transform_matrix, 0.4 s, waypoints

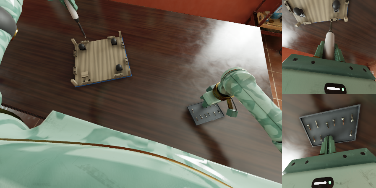R 427 -217 776, 0 0 -100, -60 80 0, 2. L 646 524 978, 31 5 -95, -17 99 0, 30. Base. Camera 138 18 1321, 42 13 -90, 29 -96 0
right matrix: -0.803 -0.596 -0.004 0.427 -0.596 0.803 0.001 -0.217 0.003 0.003 -1.000 0.776; gripper: 0.002
left matrix: -0.935 -0.172 0.309 0.646 -0.164 0.985 0.050 0.524 -0.313 -0.004 -0.950 0.978; gripper: 0.030
base: 0.000 0.000 0.000

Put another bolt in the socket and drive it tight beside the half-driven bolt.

right matrix: -0.798 -0.602 -0.005 0.425 -0.602 0.798 0.001 -0.217 0.003 0.004 -1.000 0.792; gripper: 0.005
left matrix: -0.935 -0.172 0.309 0.646 -0.164 0.985 0.050 0.524 -0.313 -0.004 -0.950 0.979; gripper: 0.000
